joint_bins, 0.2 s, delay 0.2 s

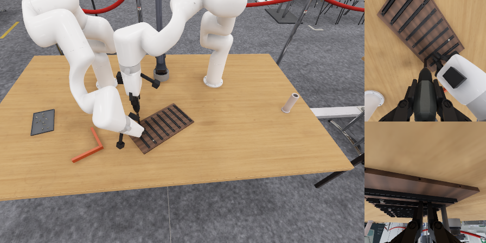R joints -12 30 30 119 17 55 45, 447 -117 796, -42 37 -83, -65 -76 0, 8. L joints 24 22 34 99 -13 62 145, 395 -122 952, 0 -2 -100, 99 -13 0, 30. Camera 1005 -18 1514, -63 11 -77, 11 99 6

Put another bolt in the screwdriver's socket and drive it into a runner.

128 128 128 128 128 128 128 26 128 128 128 128 128 128 128 0
